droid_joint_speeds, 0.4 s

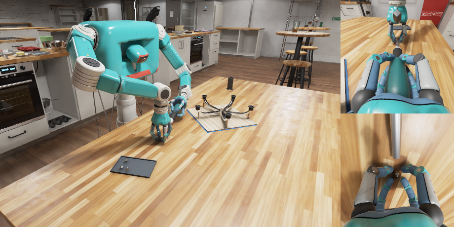R joints 63 48 -83 100 -109 70 -82, 422 -207 14, 0 0 -100, 86 -51 0, 28, tips 0 -21 123, 21 0 123, 0 21 123, -21 0 123. L joints 22 33 -58 100 -74 16 -119, 371 -16 55, 26 -94 -20, -64 -32 69, 25, tips 0 16 123, 16 0 122, 0 -22 122, -23 0 122. Torso joints 450. Base. Camera 930 -890 512, -51 76 -41, 83 56 0

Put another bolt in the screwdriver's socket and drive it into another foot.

[-0.01, 0.06, 0.01, -0.01, 0.02, -0.02, -0.07, 0.78, 0.000, 0.000, 0.000, 0.000, 0.000, 0.000, 0.000, 0.000, 0.000, 0.000, 0.000, 0.000, 0.05, -0.09, -0.04, -0.09, -0.03, -0.03, 0.02, 0.92, 0.000, 0.000, -0.002, 0.000, 0.000, 0.000, 0.000, -0.002, -0.002, -0.002, 0.000, 0.000, 0.000, 0.000, 0.000, 0.000]
